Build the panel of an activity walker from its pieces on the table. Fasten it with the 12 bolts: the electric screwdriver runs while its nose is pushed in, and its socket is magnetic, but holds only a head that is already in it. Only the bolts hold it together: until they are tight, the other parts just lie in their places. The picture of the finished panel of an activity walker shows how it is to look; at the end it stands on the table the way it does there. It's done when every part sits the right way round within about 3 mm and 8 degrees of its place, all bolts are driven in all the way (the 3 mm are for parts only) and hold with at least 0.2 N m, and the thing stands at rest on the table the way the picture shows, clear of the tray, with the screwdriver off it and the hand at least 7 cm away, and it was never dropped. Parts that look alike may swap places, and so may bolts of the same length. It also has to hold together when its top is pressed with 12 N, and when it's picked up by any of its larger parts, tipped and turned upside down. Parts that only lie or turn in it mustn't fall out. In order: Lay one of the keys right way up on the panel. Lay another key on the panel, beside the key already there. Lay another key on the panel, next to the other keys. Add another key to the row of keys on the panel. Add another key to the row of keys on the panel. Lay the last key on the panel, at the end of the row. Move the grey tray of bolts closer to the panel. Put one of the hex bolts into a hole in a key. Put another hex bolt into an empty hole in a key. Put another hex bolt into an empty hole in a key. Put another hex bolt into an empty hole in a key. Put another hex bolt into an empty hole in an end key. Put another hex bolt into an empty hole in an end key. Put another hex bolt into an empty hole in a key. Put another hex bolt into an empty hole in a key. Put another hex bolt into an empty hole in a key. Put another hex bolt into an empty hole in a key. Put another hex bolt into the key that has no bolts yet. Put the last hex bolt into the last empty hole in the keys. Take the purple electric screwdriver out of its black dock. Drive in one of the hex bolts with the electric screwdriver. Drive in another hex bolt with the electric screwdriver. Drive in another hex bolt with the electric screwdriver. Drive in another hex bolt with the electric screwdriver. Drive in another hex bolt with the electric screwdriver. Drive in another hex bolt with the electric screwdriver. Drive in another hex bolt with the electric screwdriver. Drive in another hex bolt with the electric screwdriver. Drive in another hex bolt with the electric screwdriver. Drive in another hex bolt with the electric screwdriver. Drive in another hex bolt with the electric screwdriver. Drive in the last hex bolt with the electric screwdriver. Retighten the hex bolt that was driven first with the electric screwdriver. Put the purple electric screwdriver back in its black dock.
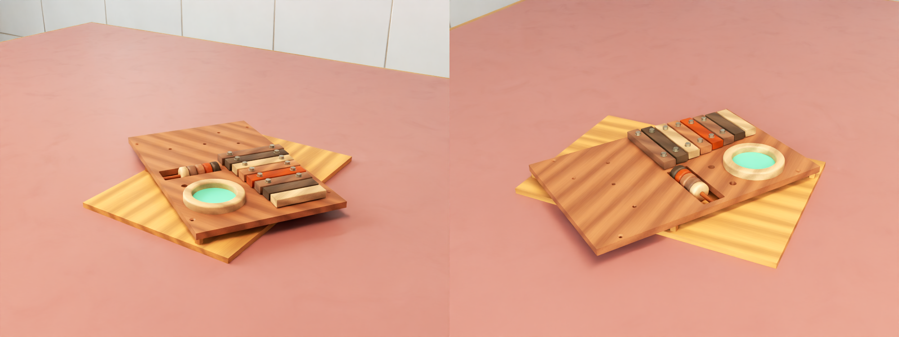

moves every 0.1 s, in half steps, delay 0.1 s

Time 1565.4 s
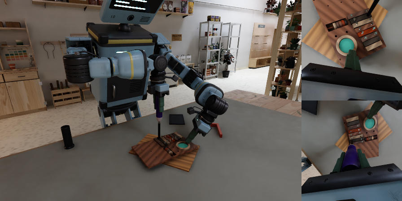C518 R507571435502600501548500412034e436515403 L539607423447584506512501599000e560548496

hold
hold
hold
hold
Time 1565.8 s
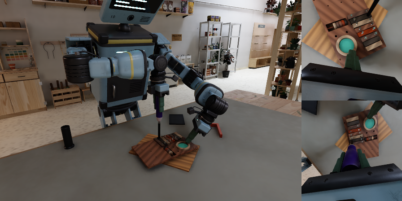C518 R507571435502600501548500412034e436515403 L539607423447584506512501599000e560548496

hold
hold
hold
hold
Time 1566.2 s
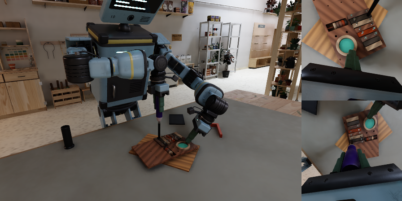C518 R507571435502600501548500412034e436515403 L539607423447584506512501599000e560548496

hold
hold
hold
hold
